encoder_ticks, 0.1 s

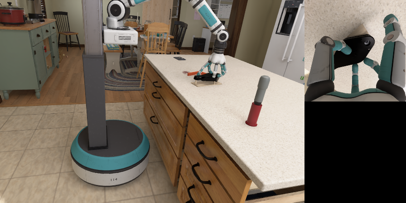R joints 22 56 78 5 46 56, 649 -224 817, 2 7 -100, 14 -99 -6, 45, tips 0 -29 131, 97 -31 141, 18 25 133, -18 25 133, -97 -31 141. Torso joints 695. Base. Camera -51 -1357 1184, 23 88 -41, 97 -23 6
2302,2689,2938,2109,2574,2685,45,0,-29,131,97,-31,141,18,25,133,-18,25,133,-97,-31,141,695,0,0,2048

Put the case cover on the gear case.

2302,2690,2937,2109,2574,2685,30,0,-25,129,97,-31,141,17,24,132,-16,22,131,-97,-31,141,695,0,0,2048
